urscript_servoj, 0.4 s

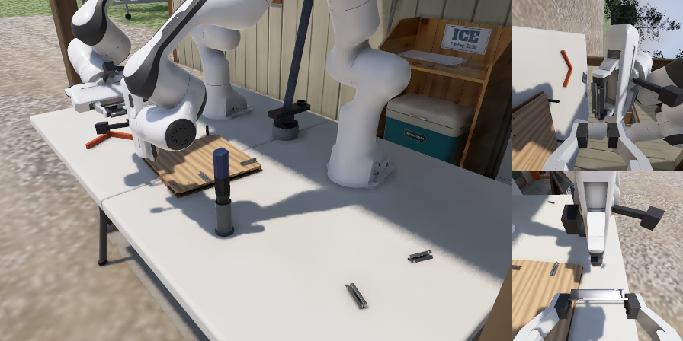R joints 1 20 20 119 79 53 -130, 601 -39 231, 0 89 -45, 100 0 -1, 57. L joints 8 25 9 118 95 72 -53, 600 28 234, -1 -99 -14, 0 -14 99, 20. Camera 945 966 587, -56 -67 -48, -77 64 0
servoj([0.0101, 0.3552, 0.3498, 2.0714, 1.3800, 0.9178, -2.2754]) # right
rq_move(74) # right
servoj([0.1349, 0.4381, 0.1512, 2.0558, 1.6661, 1.2495, -0.9225]) # left
rq_move(191) # left

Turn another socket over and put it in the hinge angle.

rq_move(106) # right
servoj([0.1614, 0.4688, 0.1726, 2.0228, 1.6952, 1.2173, -0.9121]) # left
